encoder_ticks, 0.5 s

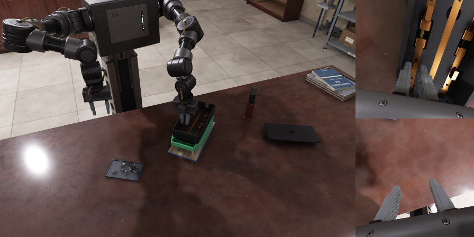R joints 110 43 -118 121 -71 5 6, 450 -298 181, 0 0 -100, -34 -94 0, 50. L joints 92 -9 -119 46 -69 21 94, 626 37 105, -1 0 -100, 81 58 0, 14. Torso joints 731. Base. Camera 1432 -485 922, -66 39 -64, 51 86 0
3295,2541,705,3430,1245,2101,2111,50,3091,1948,693,2576,1259,2288,3117,14,731,0,0,2048

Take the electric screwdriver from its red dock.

3295,2541,705,3430,1245,2101,2111,50,3137,1957,719,2601,1219,2303,3118,50,731,0,0,2048
